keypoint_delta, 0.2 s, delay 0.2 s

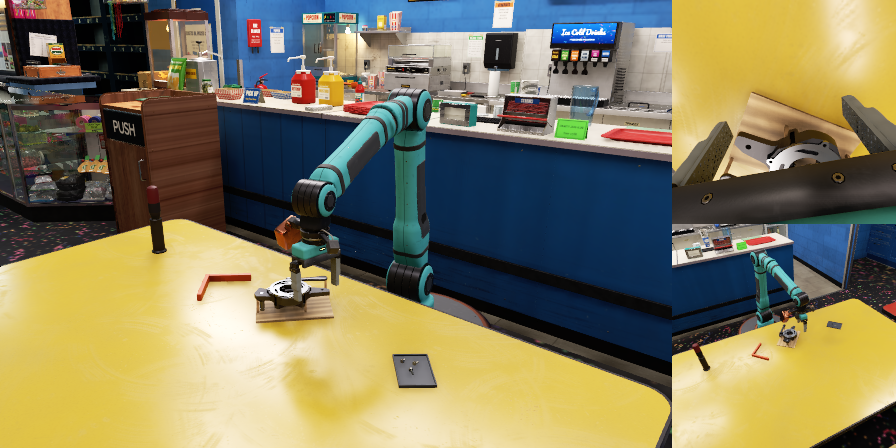R -46 566 1168, 2 100 -1, -73 1 -69, 110. Base. Camera 1424, 0 33 95, 100 0 0

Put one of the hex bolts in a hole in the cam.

R552505451417501543587500463 B500500500
